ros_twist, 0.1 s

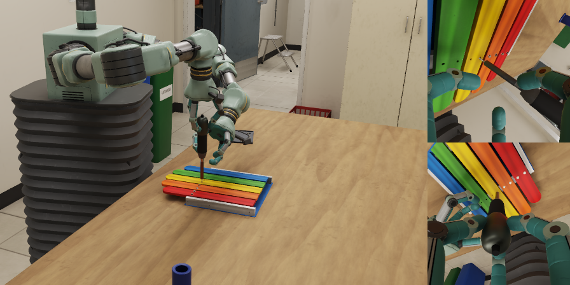R 433 -210 982, 0 14 -99, -98 -21 -2, 28, tips 0 -25 144, 18 9 143, -18 10 143. L 448 -149 858, -29 -75 -59, 70 -59 41, 49, tips 0 33 134, 28 -16 133, -28 -16 134. Base. Camera 621 -1565 1421, -10 94 -34, 99 12 2

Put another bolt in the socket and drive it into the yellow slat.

right_twist: {linear: {x: 0.004, y: -0.019, z: -0.003}, angular: {x: 0.00, y: 0.00, z: 0.00}}
right_gripper: {position: 0.013}
right_thumb: {thumb_x: 0.000, thumb_y: 0.000, thumb_z: 0.000}
right_index: {index_x: 0.000, index_y: 0.000, index_z: 0.000}
right_middle: {middle_x: 0.000, middle_y: 0.000, middle_z: 0.000}
left_twist: {linear: {x: 0.000, y: 0.000, z: 0.000}, angular: {x: 0.00, y: 0.00, z: 0.00}}
left_gripper: {position: 0.049}
left_thumb: {thumb_x: 0.000, thumb_y: 0.000, thumb_z: 0.000}
left_index: {index_x: 0.000, index_y: 0.000, index_z: 0.000}
left_middle: {middle_x: 0.000, middle_y: 0.000, middle_z: 0.000}
cmd_vel: {linear: {x: 0.000, y: 0.000}, angular: {z: 0.00}}
